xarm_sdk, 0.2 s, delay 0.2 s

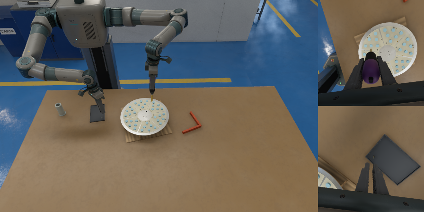R 569 128 58, 14 12 -98, -76 -63 -19, 10. L 539 457 248, -5 -6 -100, 100 0 -5, 35. Base. Camera 1496 468 1109, -67 2 -74, 3 100 0
right.set_servo_cartesian([569.0, 128.1, 58.2, -169.2, 0.2, -50.3])
right.set_gripper_position(68)
left.set_servo_cartesian([538.8, 456.9, 247.9, -177.2, 3.3, 90.0])
left.set_gripper_position(234)
base.move(0.0, 0.0, 0.0)

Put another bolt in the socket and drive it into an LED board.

right.set_servo_cartesian([580.6, 120.6, 32.9, -179.4, 0.4, -79.2])
left.set_servo_cartesian([521.4, 501.8, 221.3, -180.1, 0.7, 89.8])
left.set_gripper_position(0)
base.move(0.0, 0.1, 0.0)
